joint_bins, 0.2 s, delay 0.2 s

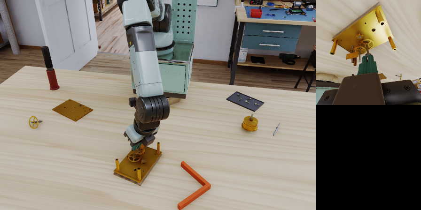R joints 1 59 17 87 -34 62 -16, 475 -7 99, -28 -33 -90, 77 -64 -1, 3. Camera 1126 196 719, -81 -16 -56, -19 98 0

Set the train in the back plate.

128 129 128 127 128 128 128 0
